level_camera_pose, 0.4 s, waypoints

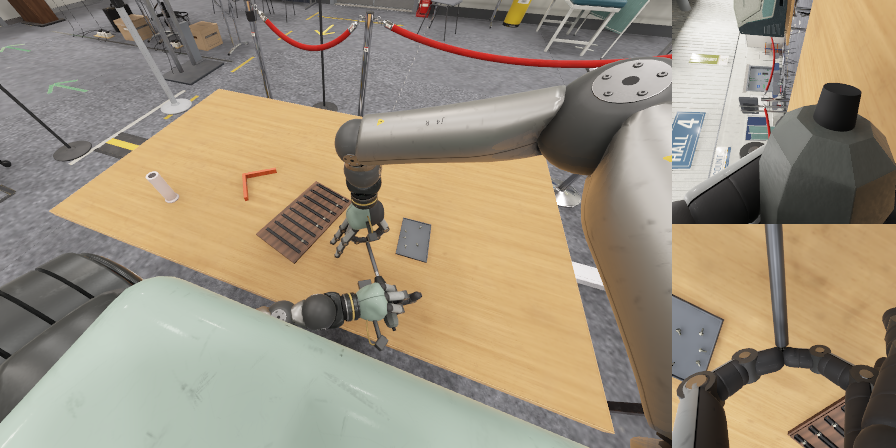R 84 538 318, 13 98 -14, -98 10 -20, 0, tips 0 -8 129, 23 86 141, 0 6 131, -23 90 139. L 190 533 167, 98 7 18, -7 100 -1, 0, tips 0 2 139, 23 33 50, 0 17 75, -23 33 49. Base. Head 20 55. Camera 639, 0 82 57, 100 0 0
R521635330513598486402510480000t500500500i500500500m500500500r500500500 L548633292598507518493600499000t500500500i500500500m500500500r500500500 B500500500 E500500

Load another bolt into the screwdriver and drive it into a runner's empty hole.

R521634329511599496402510481000t500503498m500497498r500503498 L547639292592536517464593494000t500491496i496455471m504472446r504453470
